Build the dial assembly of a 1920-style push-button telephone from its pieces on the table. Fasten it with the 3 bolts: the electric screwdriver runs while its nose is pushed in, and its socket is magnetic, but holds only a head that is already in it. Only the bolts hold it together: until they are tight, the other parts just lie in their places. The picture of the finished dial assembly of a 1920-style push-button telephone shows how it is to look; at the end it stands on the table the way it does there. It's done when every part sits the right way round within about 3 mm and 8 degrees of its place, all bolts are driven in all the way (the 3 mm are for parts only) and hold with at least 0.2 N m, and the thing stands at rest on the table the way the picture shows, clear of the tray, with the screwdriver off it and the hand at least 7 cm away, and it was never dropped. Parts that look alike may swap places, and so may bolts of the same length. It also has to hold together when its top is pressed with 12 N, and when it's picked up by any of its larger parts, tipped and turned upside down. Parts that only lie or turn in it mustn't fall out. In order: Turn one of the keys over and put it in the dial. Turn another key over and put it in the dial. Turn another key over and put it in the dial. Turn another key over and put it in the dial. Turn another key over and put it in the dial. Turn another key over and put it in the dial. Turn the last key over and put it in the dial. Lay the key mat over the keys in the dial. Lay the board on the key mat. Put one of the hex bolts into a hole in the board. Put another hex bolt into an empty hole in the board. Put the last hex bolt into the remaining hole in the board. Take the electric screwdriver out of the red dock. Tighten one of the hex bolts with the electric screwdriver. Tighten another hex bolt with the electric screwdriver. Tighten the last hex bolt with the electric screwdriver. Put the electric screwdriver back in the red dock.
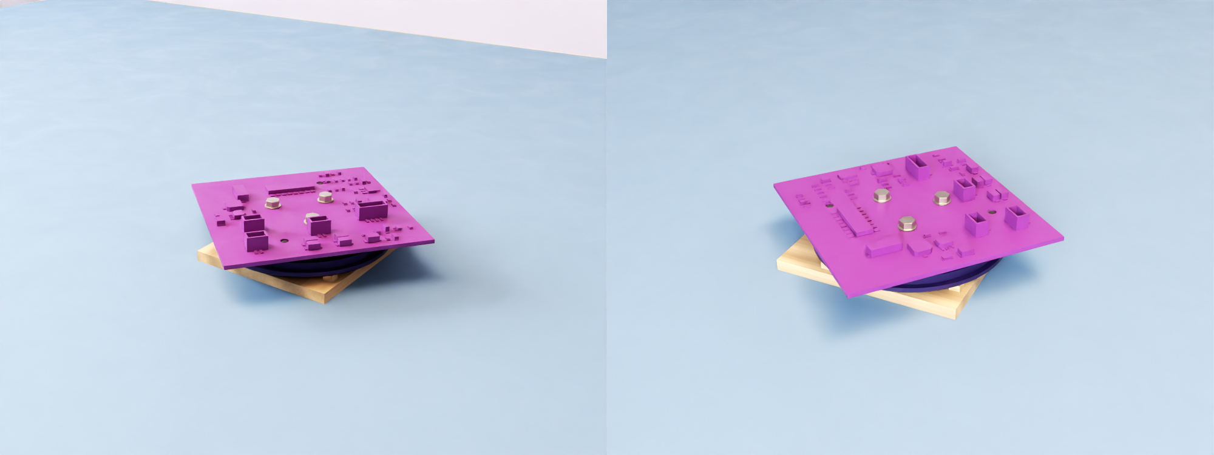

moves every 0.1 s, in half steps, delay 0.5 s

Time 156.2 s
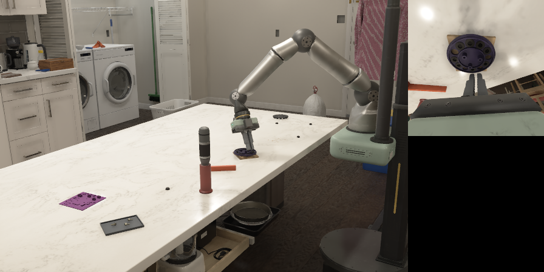C516 R545641690518588455593500537007e604531715

R533496593516510503500
R530498593517510505500
R529498592517510505503
R531498591516510503500
R534500591516510503500
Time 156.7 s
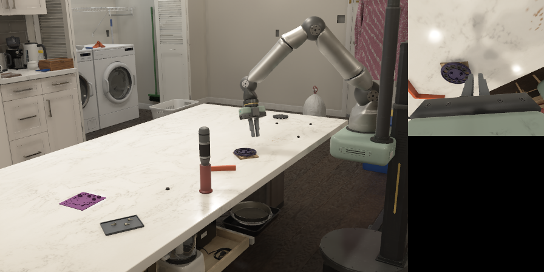C516 R554636714510594467596500528010e615521720

R531500591516510503500
R529498594517510502500e512492505
R529498594517510502500
R530502593517508502504
R530502593517510502500
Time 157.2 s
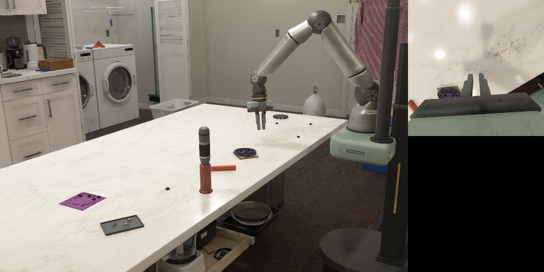C516 R564636739504598482598500518013e622516724

R530500590517510502504
R530500590517510502500
R530500593518510500500
R531502591518510500500
R533502590517510502503
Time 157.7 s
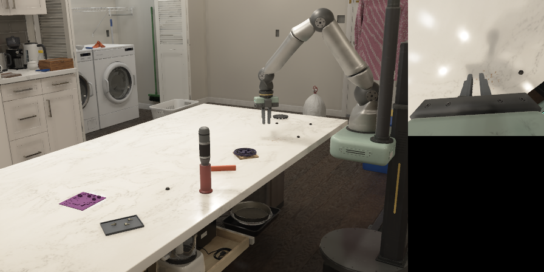C516 R573636766501600497600499509017e624514728

R533504590516510500500
R531508591517510499500
R531510591517510499500
R533510590518510500500
R528512583517508499500
